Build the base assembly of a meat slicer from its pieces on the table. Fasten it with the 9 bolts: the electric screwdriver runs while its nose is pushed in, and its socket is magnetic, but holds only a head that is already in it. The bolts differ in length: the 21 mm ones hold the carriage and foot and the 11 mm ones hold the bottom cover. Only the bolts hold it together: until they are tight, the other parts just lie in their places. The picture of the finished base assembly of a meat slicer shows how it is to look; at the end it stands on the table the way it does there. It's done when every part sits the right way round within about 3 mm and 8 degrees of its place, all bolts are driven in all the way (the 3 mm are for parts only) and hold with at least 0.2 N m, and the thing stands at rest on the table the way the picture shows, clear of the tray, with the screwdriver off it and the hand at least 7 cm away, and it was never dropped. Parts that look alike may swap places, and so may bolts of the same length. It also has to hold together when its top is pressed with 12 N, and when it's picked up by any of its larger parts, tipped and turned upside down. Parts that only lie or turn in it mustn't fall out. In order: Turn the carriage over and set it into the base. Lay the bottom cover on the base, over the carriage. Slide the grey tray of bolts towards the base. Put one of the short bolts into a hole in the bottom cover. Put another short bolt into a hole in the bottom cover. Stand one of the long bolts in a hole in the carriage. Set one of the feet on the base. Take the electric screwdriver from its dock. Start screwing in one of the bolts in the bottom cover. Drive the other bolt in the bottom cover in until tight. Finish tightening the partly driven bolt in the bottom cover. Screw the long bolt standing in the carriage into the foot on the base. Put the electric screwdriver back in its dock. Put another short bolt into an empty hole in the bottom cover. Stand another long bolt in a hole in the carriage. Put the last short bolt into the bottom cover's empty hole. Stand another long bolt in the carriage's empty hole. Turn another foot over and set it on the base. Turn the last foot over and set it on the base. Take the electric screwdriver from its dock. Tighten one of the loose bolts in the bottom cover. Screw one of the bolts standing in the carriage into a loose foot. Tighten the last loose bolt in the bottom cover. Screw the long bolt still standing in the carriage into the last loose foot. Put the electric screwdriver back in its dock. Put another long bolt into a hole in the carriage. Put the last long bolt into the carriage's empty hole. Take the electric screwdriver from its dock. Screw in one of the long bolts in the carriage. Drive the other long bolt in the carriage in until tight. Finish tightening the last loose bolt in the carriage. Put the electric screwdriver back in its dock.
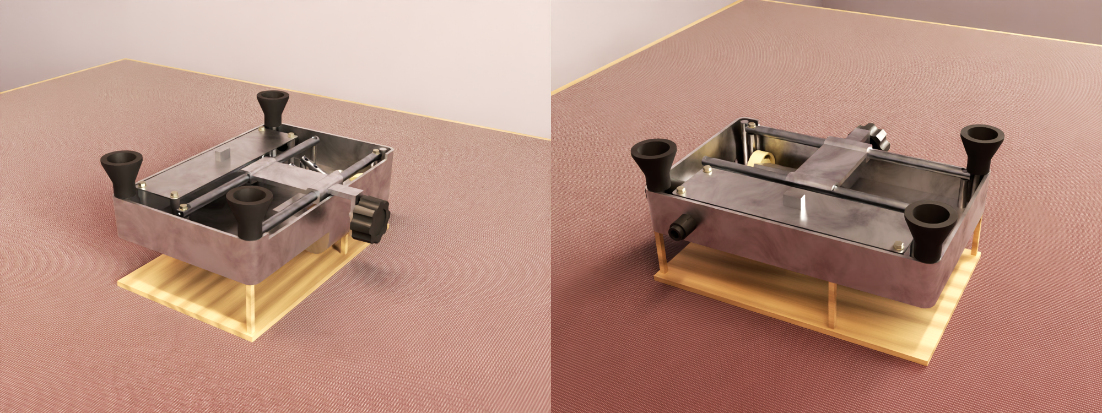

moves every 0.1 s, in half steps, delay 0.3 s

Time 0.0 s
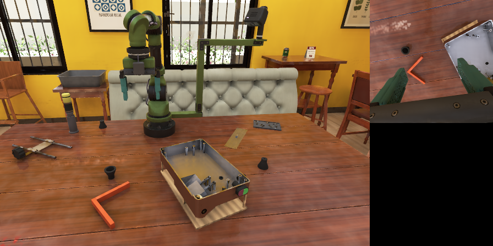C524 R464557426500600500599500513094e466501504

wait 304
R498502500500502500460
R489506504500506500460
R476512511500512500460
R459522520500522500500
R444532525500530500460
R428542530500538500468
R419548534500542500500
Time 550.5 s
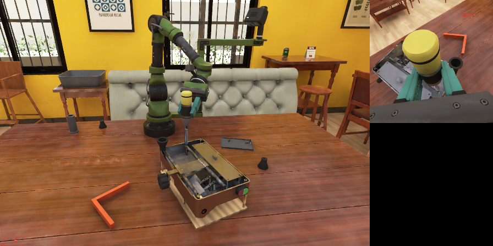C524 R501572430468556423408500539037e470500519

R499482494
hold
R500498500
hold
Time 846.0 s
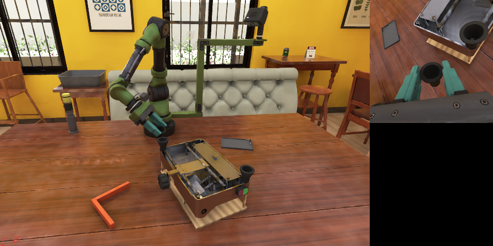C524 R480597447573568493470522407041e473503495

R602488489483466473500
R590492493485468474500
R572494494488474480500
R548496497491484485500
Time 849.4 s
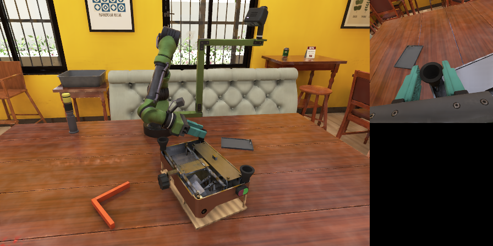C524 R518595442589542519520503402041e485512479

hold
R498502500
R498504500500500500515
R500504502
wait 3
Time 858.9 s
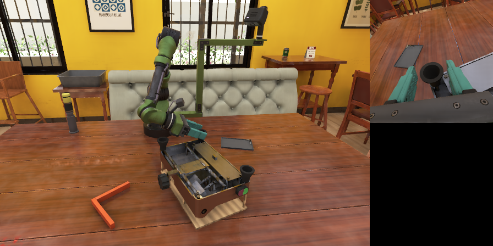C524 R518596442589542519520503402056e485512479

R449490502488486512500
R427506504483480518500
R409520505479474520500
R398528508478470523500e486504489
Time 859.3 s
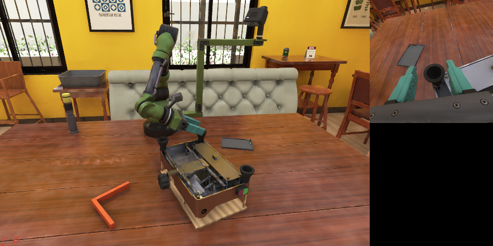C524 R515591443587545521523501403056e483510482

R392530511480468522500
R391528515484468521500
R389526517486468521500
R392522519487466519500
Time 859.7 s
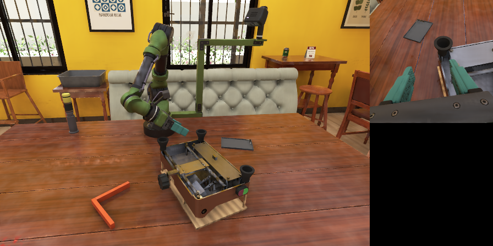C524 R496595444575561528541491409066e478509482

R392520523489466516500
R391518525491466516500
R391514527495466515500
R392510529497466515500e485508485
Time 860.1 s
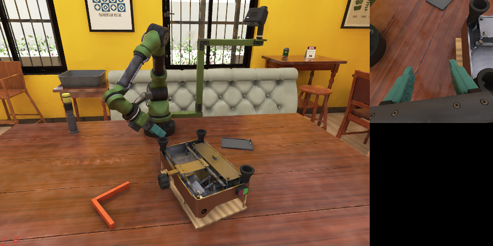C524 R471600448556574536563489423066e473510479

R390506531499466515500
R391502535500466512500
R391500537504466511500
R395498538506466509500
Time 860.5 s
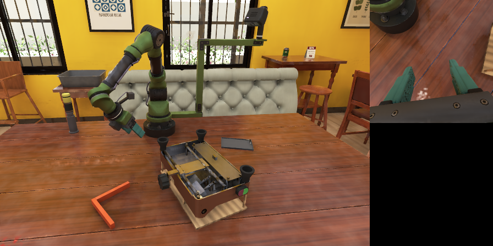C524 R447603454537582544582494442066e468511476

R396494540506466509500
R397490544508468509500
R397486546511468506500
R398486550513468506500e481512485
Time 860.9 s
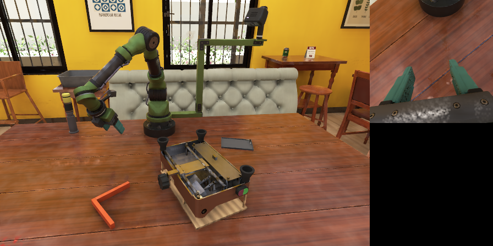C524 R423603462519583553594501465066e463513474

R400484550515468505500
R404482549517468503500
R404480553518468501500
R405476555518468501500
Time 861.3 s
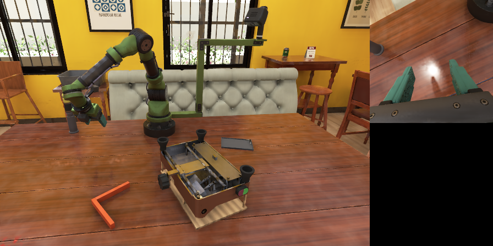C524 R400600473501579561599507489066e458515471

R407476557520470500500
R413476557522472498500
R423476554522474498500
R437480543518478499500
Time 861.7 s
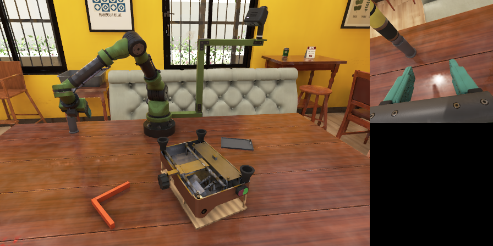C524 R379596485485570570599507515066e451517470

R457488529514484499500
R475494517508490500500
hold
R498498500
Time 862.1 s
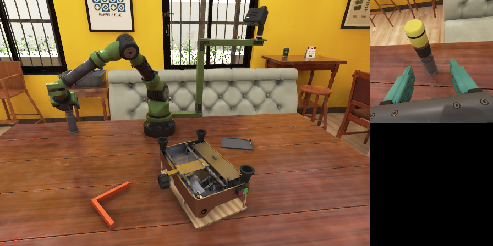C524 R362591497472559576594501534066e445520469

hold
hold
hold
hold
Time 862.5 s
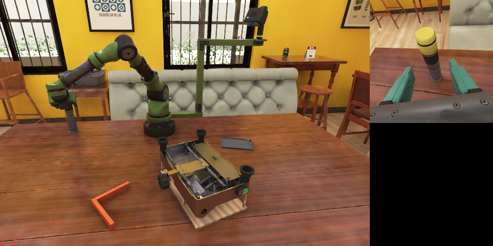C524 R358590499469556576592500538066e444521469

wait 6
R500502502
R498506509
R493512518
R489520527
R484526536
R483530540500500502500
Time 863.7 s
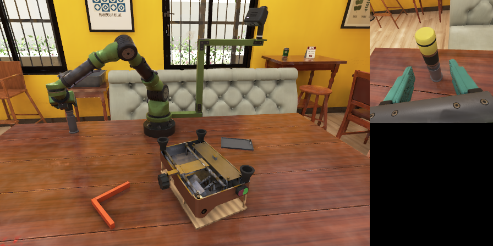C524 R358590500469556576593500538066e444521469

R483528538
R485520529
R490514522
R494510513
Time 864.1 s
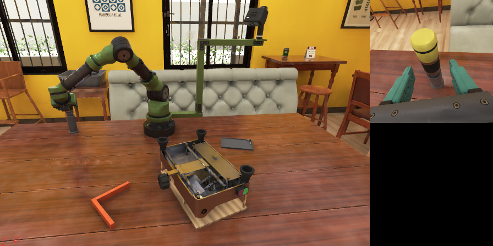C524 R355596507468556577593500538066e439523469

R497506507
hold
hold
R500500500500500500460
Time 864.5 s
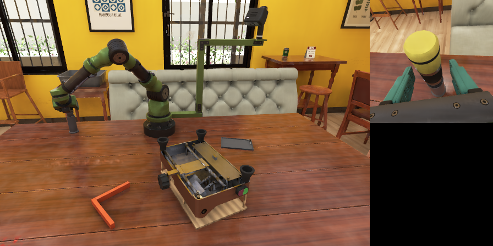C524 R353599512468556577593501538066e436524469

R500500500500500500460
R500500500500500500460
hold
R500500500500500500460
R500500500500500500460
R500500500500500500490
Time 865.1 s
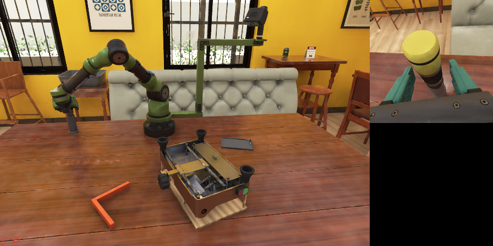C524 R353600513468556577593501538058e436524469

R500500500500500500490
R500500500500500500490
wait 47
R500498500
R500494500
R500486500
R500470500
R500454500
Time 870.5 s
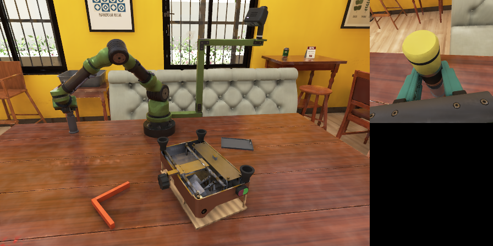C524 R353600513468556577593501538038e436524469

R500440500
R502430498
R504420497
R509414492500496500500
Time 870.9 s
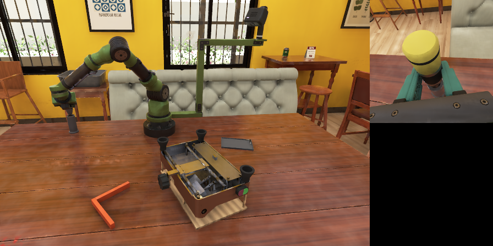C524 R353594513468556576592501538038e438521471

R517416484500490500500
R530420476500484500500
R543424467502478500500
R553428459502474502500
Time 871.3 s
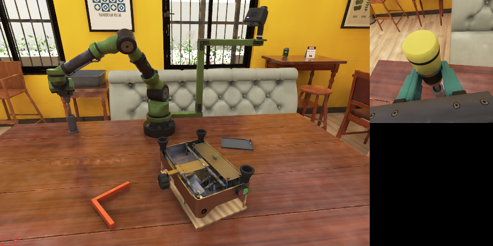C524 R354577512467557576592501539038e444514477

R558430454500472502500
R560436452500470500500
R564444449502468498500
R567448444502468500500
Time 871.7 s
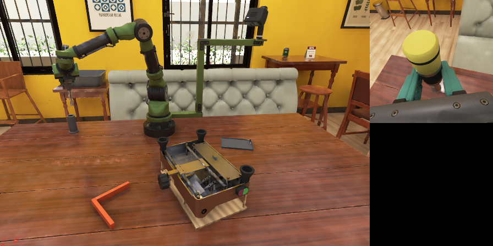C524 R363560505455556569584501554038e458504492

R568452442500466500500
R572456441500464500500
R574460439500464502500
R575464437502464502500
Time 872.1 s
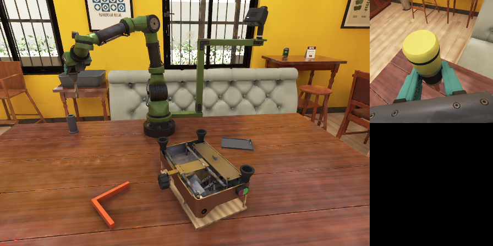C524 R377547493440556556568501573038e459500521

R579468436502462500500
R581470435500462500500
R583472433500462502500
R584474431500460502500e491500498
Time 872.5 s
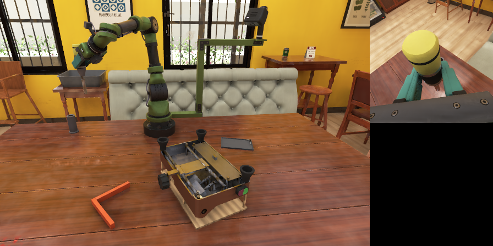C524 R393538480426556538546501589038e457502533

R585476433500460500500
R585480435500460500500
R587486432500460500500
R586488430500460500500
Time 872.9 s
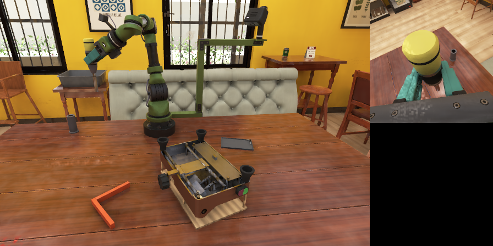C524 R411532466418556514518501598038e455503535

R589492432500460500500
R591494432500460500500
R591496432500460502500
R591500434498460502500
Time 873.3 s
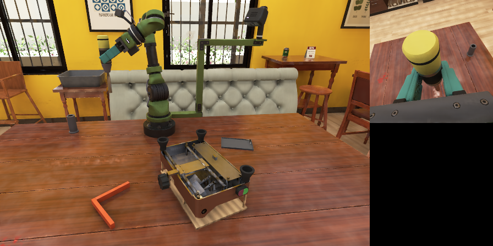C524 R429529451418556490488501599038e455502532

R591502434498458500500
R591504434500458500500
R591508434500460500500
R593512433500460500500
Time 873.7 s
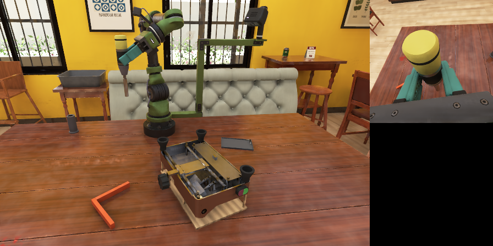C524 R449528436424556466459500591038e458501526

R593516435500460500500
R591518436498460500500
R592520437498460498500
R592524439500460498500
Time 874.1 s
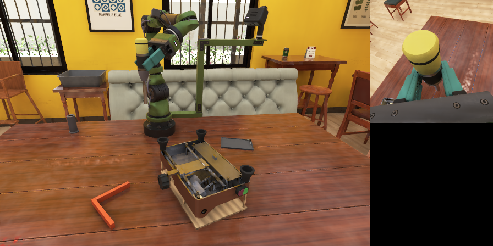C524 R468530422438556445433500575038e462500519

R592530439500460500500
R592534439498460500500
R591536442498462500500
R587542445500464500500
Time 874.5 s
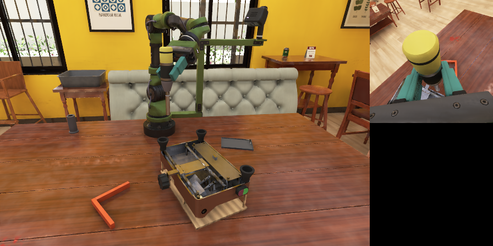C524 R488535408458557429414500552038e468500513

R582550448500464498500
R578554450500466498500e540512466
R576558453500468500500
R575560455498468500500
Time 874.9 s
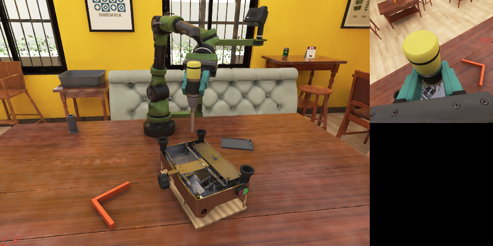C524 R508543395479556420403500525038e476501505

R563556459498472498500
R551546468500478498500
R536532477500484498500
R524518485500490498500
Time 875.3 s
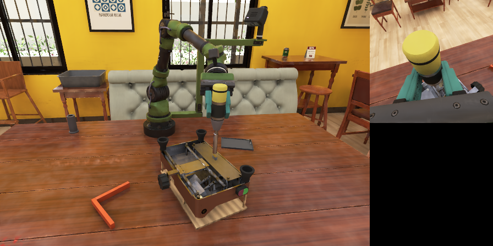C524 R524556384499556417400500501038e485505496

R511508494
hold
hold
hold
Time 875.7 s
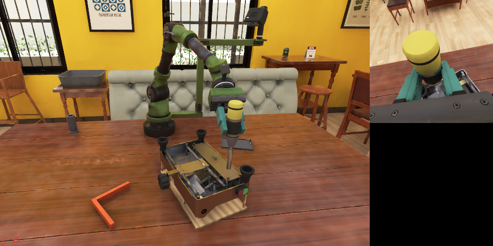C524 R533564379510556418401501488038e489508490

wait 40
R498502502
R499512504
R499522506
R499530506
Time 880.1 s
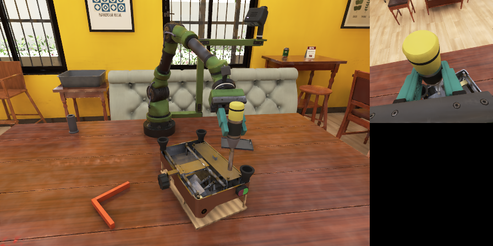C524 R533564379511556418401501488038e489508490

R501528506
R500518502
R500508500
R498504500
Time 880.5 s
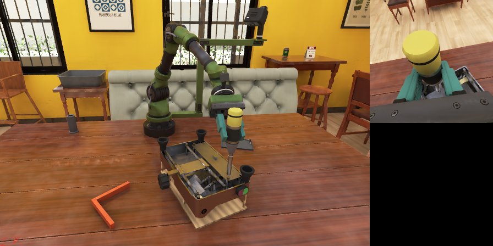C524 R533570380511556418401501488038e491508490

R500504502
R500504502
hold
hold
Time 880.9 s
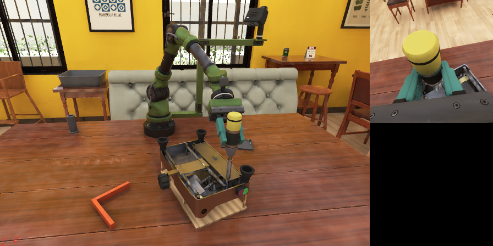C524 R533572380511556418401501488038e492509490

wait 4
R498504500
R498506500
R498508500
R498508498500500502500
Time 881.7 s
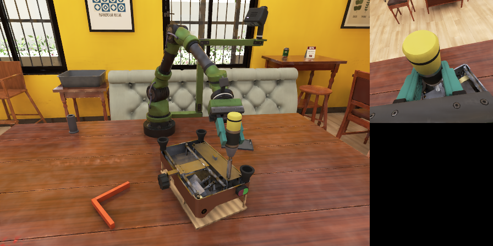C524 R533572380511556418401501488038e492509490

R500508498
R500508500
hold
hold
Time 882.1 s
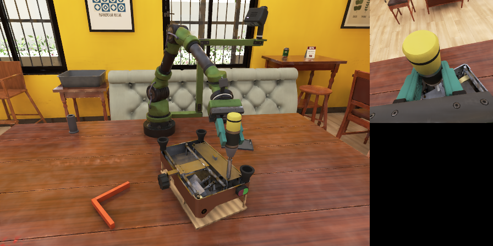C524 R533572380511556418401501487038e492509490

R498508502
hold
R498506500
hold
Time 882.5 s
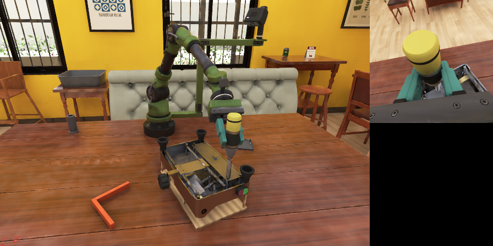C524 R533573380511555417401501487037e492509490

R496506499
R498508498
hold
R500506498
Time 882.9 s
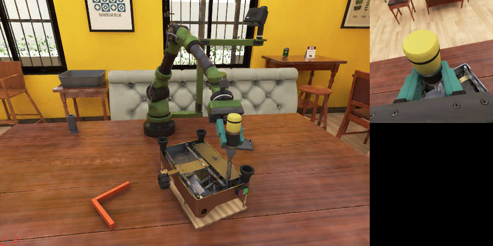C524 R533573381511555418401501487037e493509490

hold
R500506500
hold
R498508500
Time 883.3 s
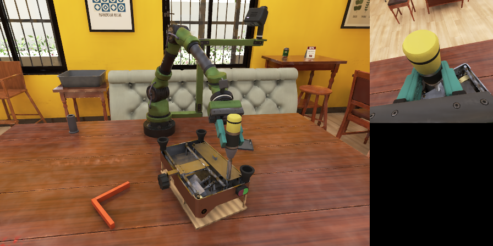C524 R533573380511556418401501487037e493509490

hold
hold
hold
hold
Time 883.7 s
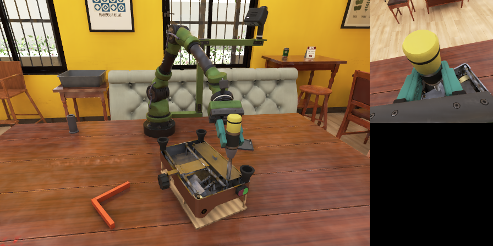C524 R533573380511556418401501487037e493509490

hold
hold
R498508500
R498510500
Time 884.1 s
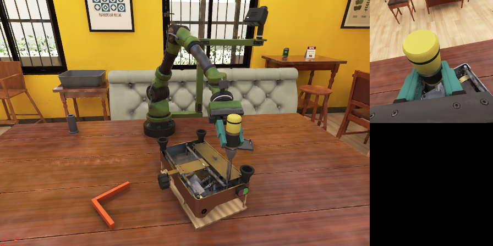C524 R533574380511555418401501487037e493509490

R498512500
hold
hold
hold
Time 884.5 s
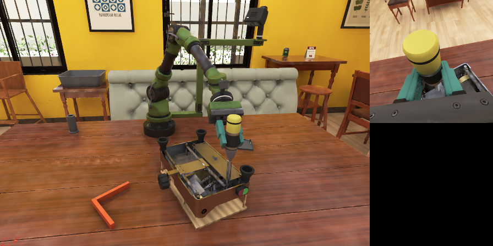C524 R533574381511555418401501487037e493509490

hold
R498510500
hold
hold
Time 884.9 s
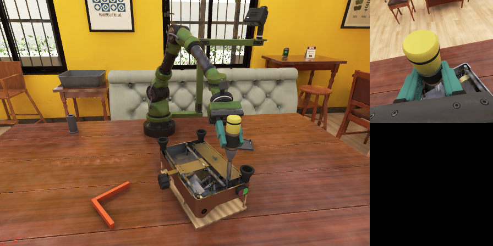C524 R533574381511555417401501487037e493509490

hold
hold
R498510498
hold
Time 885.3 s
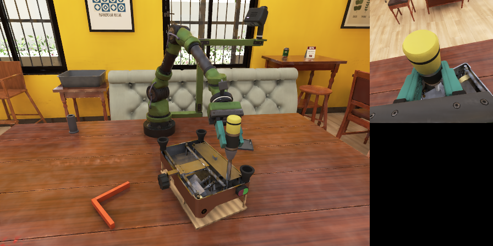C524 R533574381511555417401501487037e493509490

hold
hold
hold
hold
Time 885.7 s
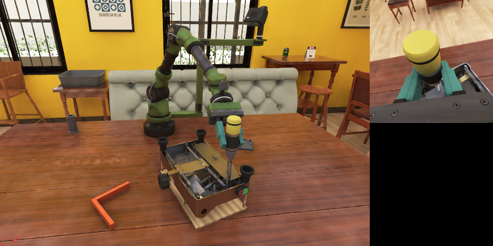C524 R533575380512556418401501487037e493509490

hold
hold
hold
hold
